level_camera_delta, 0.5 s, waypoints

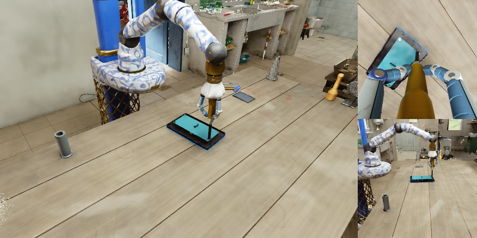R 153 515 790, 6 100 1, -52 4 -85, 21, tips 0 -20 146, 15 10 146, -15 8 146. Base. Camera 679, 2 57 82, 100 -4 0

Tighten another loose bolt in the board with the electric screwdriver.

R501507499500500500506t500533479i462477465m538478465
